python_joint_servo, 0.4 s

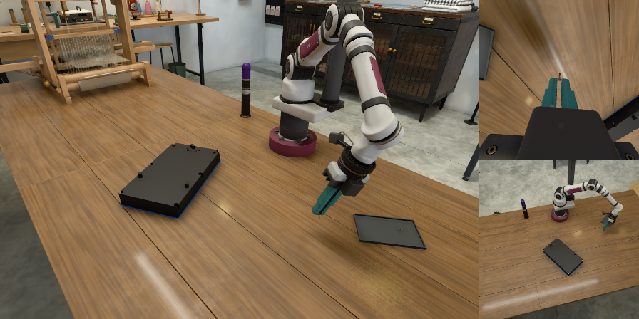R joints -57 51 78 -39 76 -16, 293 326 70, 10 -33 -94, 86 -44 25, 6. Camera 803 615 538, -57 -64 -52, -75 66 1
arm.servo_j([-0.988, 0.896, 1.370, -0.673, 1.325, -0.286])
arm.gripper.move(0.006)

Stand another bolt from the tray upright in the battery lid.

arm.servo_j([-0.857, 0.915, 1.381, -0.861, 1.484, -0.425])
arm.gripper.move(0.000)
